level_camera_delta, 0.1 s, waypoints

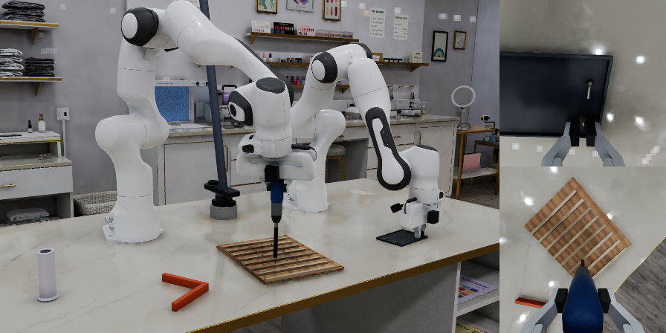R 75 280 1295, 9 94 34, 96 1 -28, 34. L 559 493 1596, 0 100 0, 74 0 67, 7. Camera 509, 0 17 98, 100 -1 0

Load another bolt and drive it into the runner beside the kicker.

R501500501500500499466 L500499500500500500501
